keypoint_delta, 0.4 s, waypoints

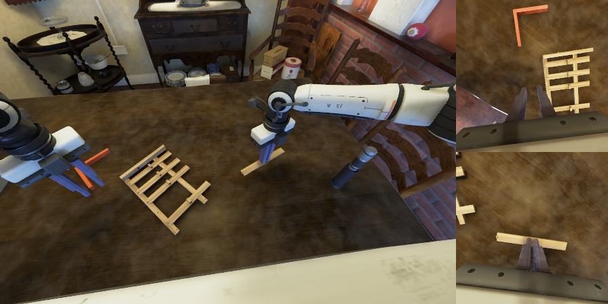R 130 504 354, 0 100 0, 84 0 54, 7. L -369 426 208, 0 100 0, 63 0 77, 28. Base. Head -7 53. Camera 594, 0 80 61, 100 0 0

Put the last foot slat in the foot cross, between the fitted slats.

R349496453504500502490500499 L500499500500501500500501500
